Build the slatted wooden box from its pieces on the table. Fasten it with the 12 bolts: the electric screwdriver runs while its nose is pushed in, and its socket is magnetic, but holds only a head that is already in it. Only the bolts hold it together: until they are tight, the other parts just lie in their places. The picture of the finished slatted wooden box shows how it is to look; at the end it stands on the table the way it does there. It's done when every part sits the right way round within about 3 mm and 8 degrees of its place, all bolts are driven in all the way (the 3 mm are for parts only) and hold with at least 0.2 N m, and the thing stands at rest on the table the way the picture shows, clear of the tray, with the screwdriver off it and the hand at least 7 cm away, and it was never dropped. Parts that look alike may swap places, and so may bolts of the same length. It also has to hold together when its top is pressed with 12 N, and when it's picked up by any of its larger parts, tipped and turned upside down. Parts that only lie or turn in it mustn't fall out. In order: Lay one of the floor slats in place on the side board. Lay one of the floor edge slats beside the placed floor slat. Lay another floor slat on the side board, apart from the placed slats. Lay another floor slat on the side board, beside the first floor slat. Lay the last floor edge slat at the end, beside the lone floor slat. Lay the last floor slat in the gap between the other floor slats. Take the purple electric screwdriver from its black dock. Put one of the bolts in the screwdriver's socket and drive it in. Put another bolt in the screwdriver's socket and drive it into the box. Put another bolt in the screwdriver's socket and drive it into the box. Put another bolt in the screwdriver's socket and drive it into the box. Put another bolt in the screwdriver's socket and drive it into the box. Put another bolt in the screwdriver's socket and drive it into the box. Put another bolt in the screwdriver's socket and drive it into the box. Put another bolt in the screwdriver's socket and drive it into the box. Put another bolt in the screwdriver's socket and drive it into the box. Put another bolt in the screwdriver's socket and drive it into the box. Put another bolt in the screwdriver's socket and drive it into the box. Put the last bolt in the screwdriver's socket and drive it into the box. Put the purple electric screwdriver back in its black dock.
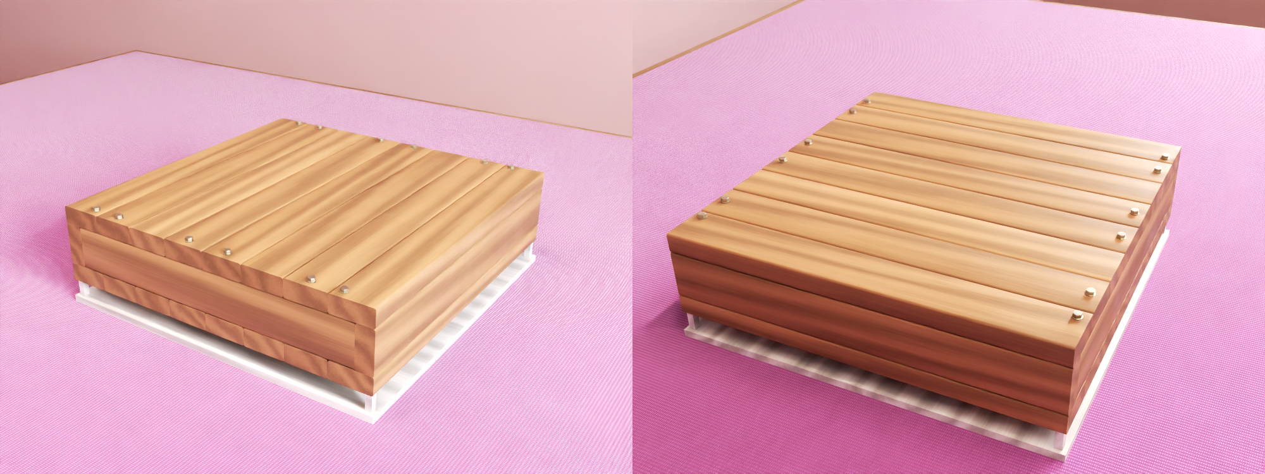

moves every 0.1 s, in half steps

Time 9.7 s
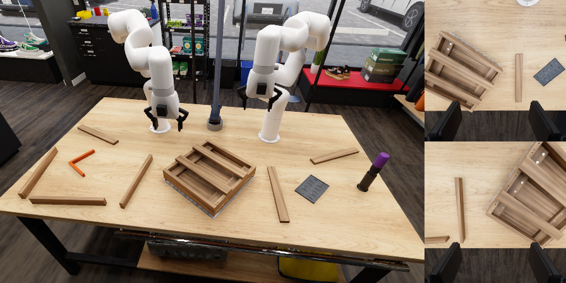C539 R458631431500600500599500490089e412561528 L547615446501600500599499490089e610566531

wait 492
E500497
E501482
E503462
E503448
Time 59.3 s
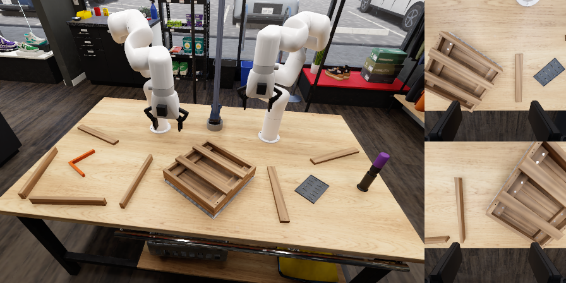C539 R458631431500600500599500490089e412561528 L547615446501600500599499490089e610566531

E503456
hold
hold
hold
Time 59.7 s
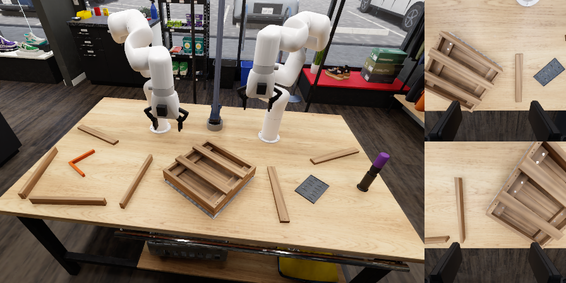C539 R458631431500600500599500490089e412561528 L547615446501600500599499490089e610566531

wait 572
L502502498500498500467
L503508494500490500500
L508516485500478500500
L514526476500462500500
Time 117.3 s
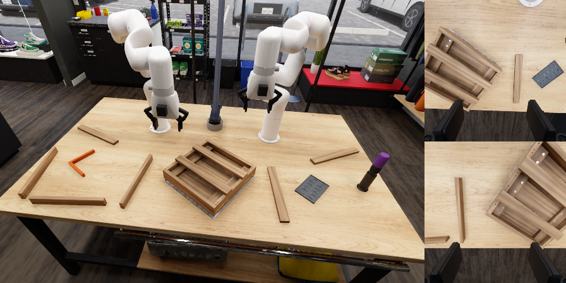C539 R458631431500600500599500490089e412561528 L548617445501600500600499497080e609565531

L519534470500448500500
L523546465500434500500
L524550461500426500500
L522550461498426500500
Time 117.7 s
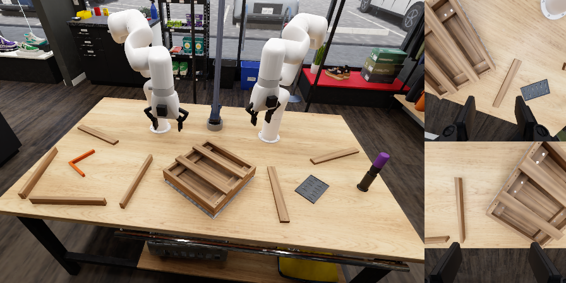C539 R458631431500600500599500490089e412561528 L552625437501600501591499541056e604564531

L524550459498424500500
L526550457498422500500
L527552455500422500500
L525552455500422500500
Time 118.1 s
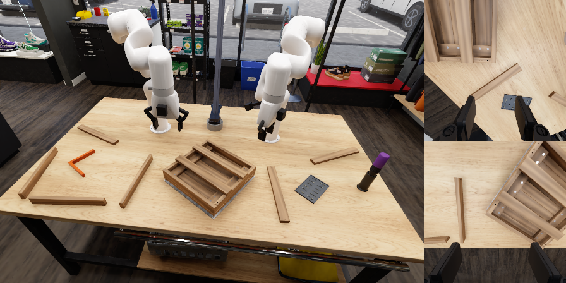C539 R458631431500600500599500490089e412561528 L557636429501600500556499583056e598562527

L526552457500422500500
L522548460498426500500
L522552460498424500500
L522550458498424500500
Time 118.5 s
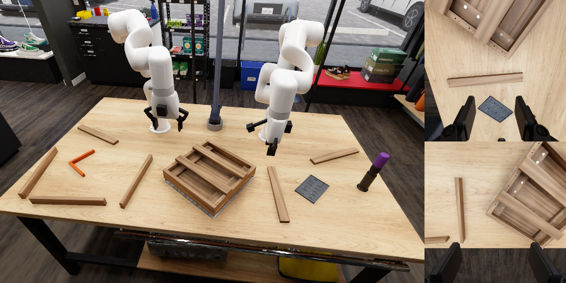C539 R458631431500600500599500490089e412561528 L562647420500600501503499600056e593560519

L524550457498424500500
L525552455498424500500
L526550457498426500500
L527550455500422498500
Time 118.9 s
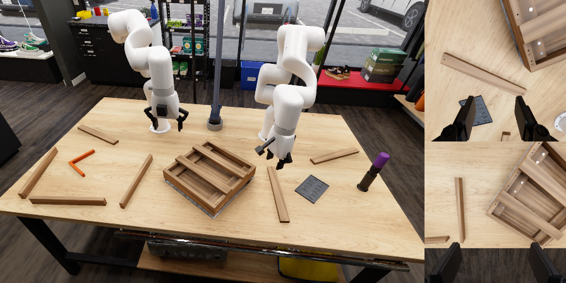C539 R458631431500600500599500490089e412561528 L567657411500600501451499587056e589560509

L528550457500422498500
L528550459498422500500
L528550461498424500500
L524546461498428500500
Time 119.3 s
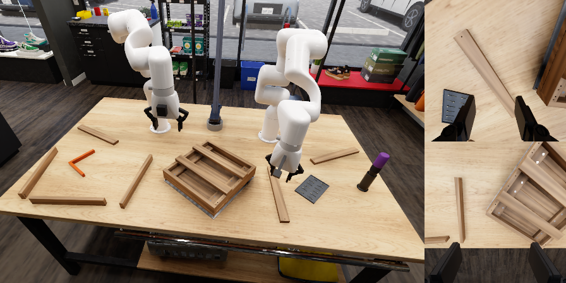C539 R458631431500600500599500490089e412561528 L573668402500600501412500547056e586561498

L520546462498432500500
L519534468498444500500
L514528476500458500500
L507514485498476500500
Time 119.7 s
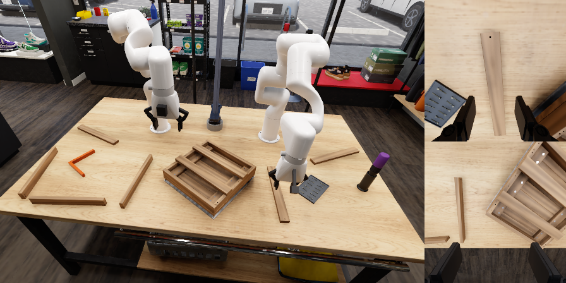C539 R458631431500600500599500490089e412561528 L577676396500600501400500508056e584564489

L501508492500488500500
hold
hold
hold
hold
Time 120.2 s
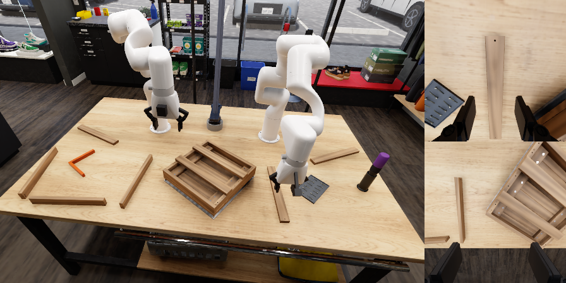C539 R458631431500600500599500490089e412561528 L577677395500600501400500502056e584564487

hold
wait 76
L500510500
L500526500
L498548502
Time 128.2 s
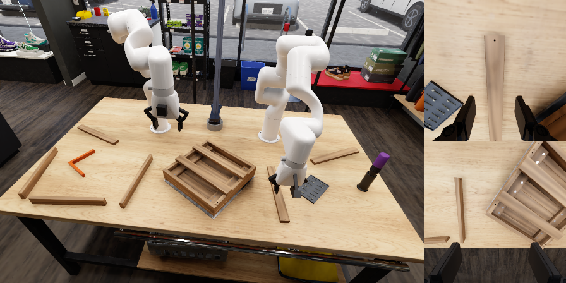C539 R458631431500600500599500490089e412561528 L577680395500600501400500502056e584565486

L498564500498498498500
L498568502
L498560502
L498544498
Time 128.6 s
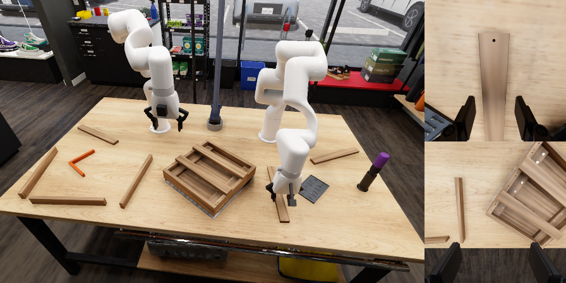C539 R458631431500600500599500490089e412561528 L577693395501600500400501502056e582568479

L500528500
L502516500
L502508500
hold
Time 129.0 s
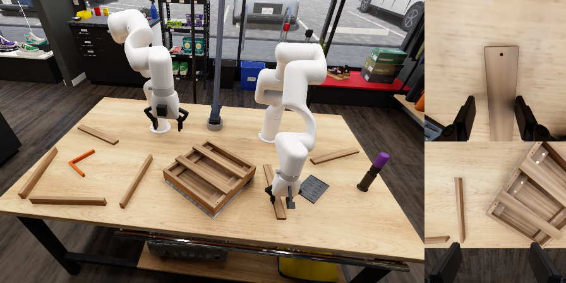C539 R458631431500600500599500490089e412561528 L577696395500600500400500502056e581570476

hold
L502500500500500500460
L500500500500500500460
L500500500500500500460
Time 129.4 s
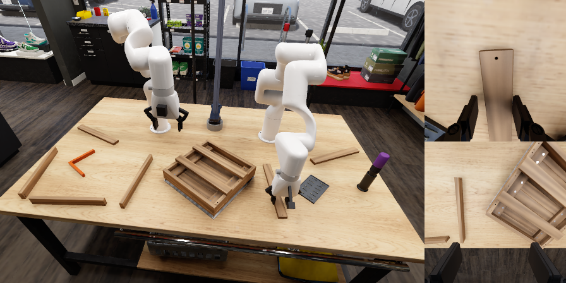C539 R458631431500600500599500490089e412561528 L577696395500600500400500502049e581570476

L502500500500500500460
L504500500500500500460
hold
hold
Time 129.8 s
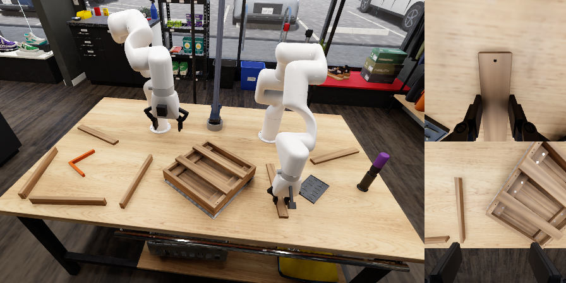C539 R458631431500600500599500490089e412561528 L577696395500600500400500501038e582570476

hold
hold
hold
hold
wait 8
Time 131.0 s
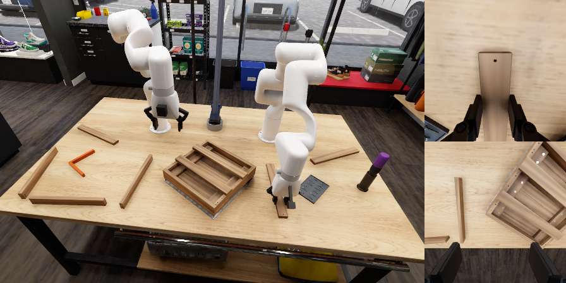C539 R458631431500600500599500490089e412561528 L577696395500600500400500502037e582570476

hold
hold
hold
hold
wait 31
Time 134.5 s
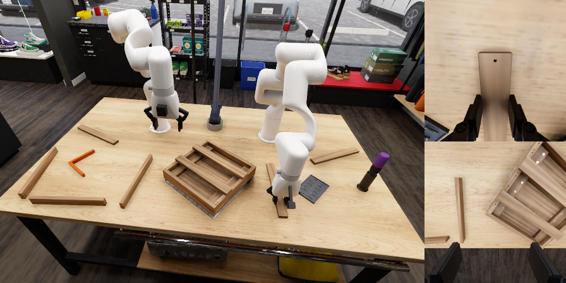C539 R458631431500600500599500490089e412561528 L577696395500600500400500502037e582570476

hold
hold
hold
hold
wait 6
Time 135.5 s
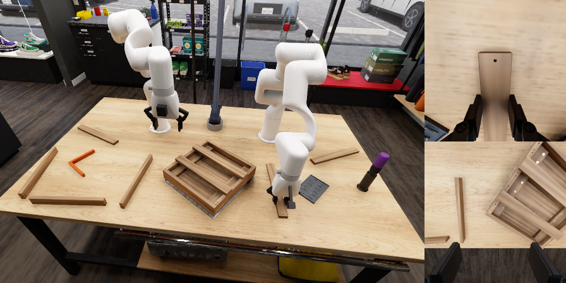C539 R458631431500600500599500490089e412561528 L577696395500600500400500502037e582570476

hold
hold
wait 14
R500500500500502500460 L500498500
R496504498500510500460 L500490500
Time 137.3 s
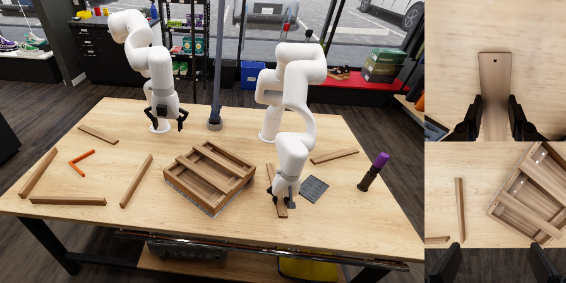C539 R458631431500600500599500489088e412561528 L577696395500600500400500502037e582570476

R489508495500520500460 L498476500
R483516490500536500460 L498458500502500500500
R476520484500550500461 L494446503504500504500
R468528483500564500500 L487432511511498513500
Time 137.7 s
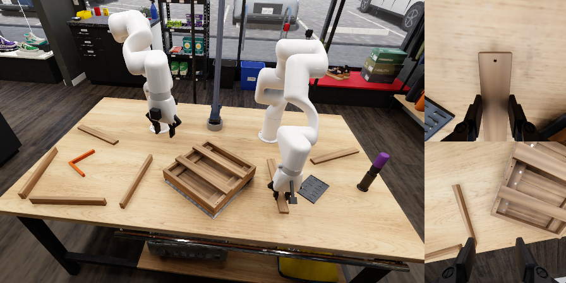C539 R454635429500600500592500460052e413561527 L576687396498600501400498502037e583567481

R464530482500572500500 L478426522521496524500
R464534482500576500500 L465420534532496537500
R464534482500578500500 L454420545543496548500
R462534480498578500500 L443420554548496557500
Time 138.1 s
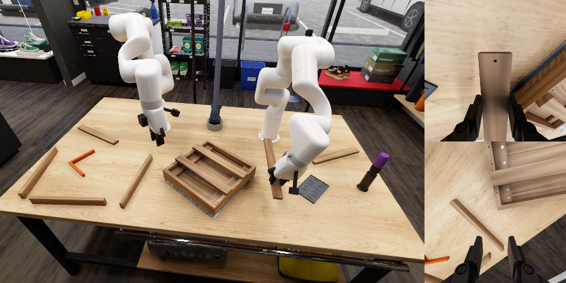C539 R447641425500600500563500422036e416560526 L570673402477595520403477496037e586565485

R464534480498576500500 L442422556551496561500
R466530481500574500500 L441422552551496563500
R468530481500576500500 L439420551551496565500
R468530479498576500500 L443424552549496563500
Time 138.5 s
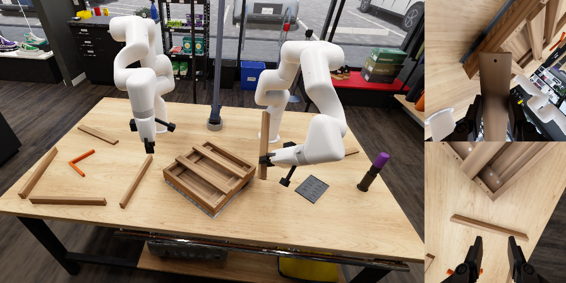C539 R440648421500600500512500401036e420560523 L558657413441566546421443479037e589568479

R466534481498578500500 L449430552544496560500
R466532479498576500500 L460442540537496550500
R466532479500576500500 L469456529530498539500
R466532481500576500500 L480472518519498524500
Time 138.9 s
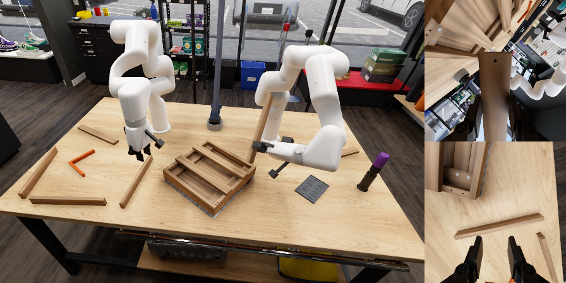C539 R432656417500600500452500412036e424561518 L548644423422525558446427459037e592571474

R466532481498576500500 L489484509509498513500
R466534481498578500500
R468532481500576500500
R466530479500576500500 L498500500
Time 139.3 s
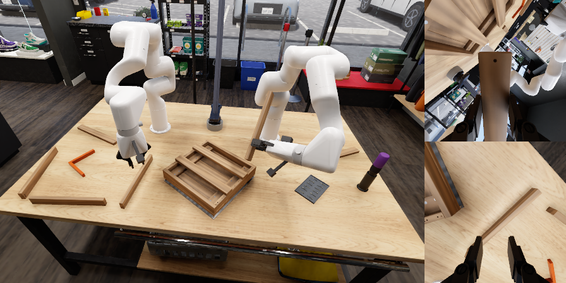C539 R425662413500600500413500451036e427562513 L548642423421521557449426457037e592571473

R466532479498576500500e525510469
R464532482498574500500
R468526483498568500500
R470522487500558500500
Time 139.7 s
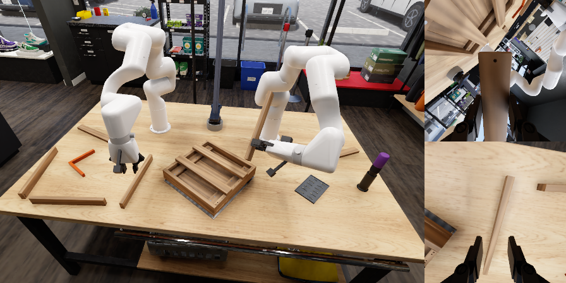C539 R418668409500600500400500502036e432564506 L547642423421521557449426457037e592571473

R479518492500542500500
R487512493500526500500
R494508499500512500500
R498502498498504500500
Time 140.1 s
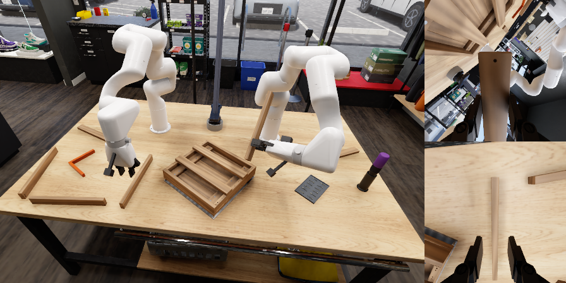C539 R415671408500600500402500518036e434565503 L547642423421521557449426457037e592571473

R500500500
R500500500500500500500
hold
hold
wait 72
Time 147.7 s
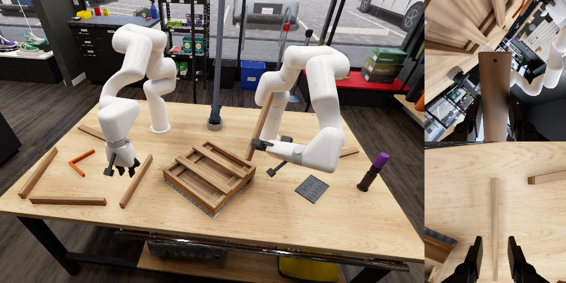C539 R415671408500600499402500519036e434565503 L547642423421521557449426457037e592571473

L498500502500504498500
L495502507497512494500
L486506516493524491500
L481510526486538485500
